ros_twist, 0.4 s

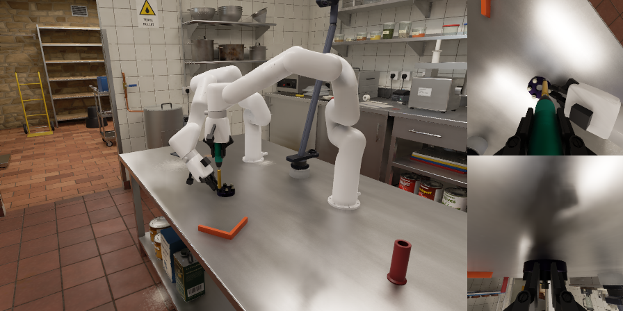R 455 -65 35, -42 54 -73, -79 -61 0, 16. L 452 -16 201, 0 0 -100, 69 -73 0, 33. Camera 1022 1076 584, -48 -82 -31, -86 51 -2

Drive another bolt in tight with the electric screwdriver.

right_twist: {linear: {x: 0.000, y: 0.000, z: 0.000}, angular: {x: 0.00, y: 0.00, z: 0.00}}
right_gripper: {position: 0.000}
left_twist: {linear: {x: 0.000, y: 0.003, z: -0.010}, angular: {x: 0.00, y: 0.00, z: 0.00}}
left_gripper: {position: 0.000}
